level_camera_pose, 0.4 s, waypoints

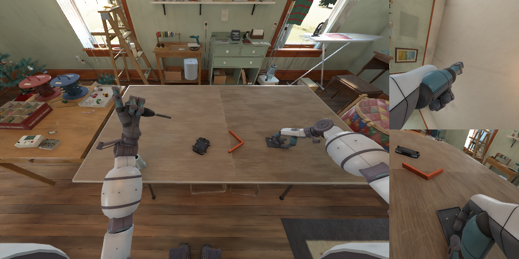R 564 731 476, -13 98 -15, -65 3 76, 3, tips 24 42 133, 27 75 135, 8 54 93. L -180 275 335, 64 -71 -30, 4 41 -91, 0, tips 87 -116 98, 31 -50 95, 7 -49 90. Base. Head 0 50. Camera 1493, 0 77 64, 100 0 0
R641683369487598485435503576003t500500500i500500500m500500500 L455569334564429470504541409000t500500500i500500500m500500500 B500500500 E500500

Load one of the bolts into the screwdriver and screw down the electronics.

R641683369488598485435504576000t501505498i501496498m500499496 L455568334564429470504542409000t496498500i501500496m500500495 E500501
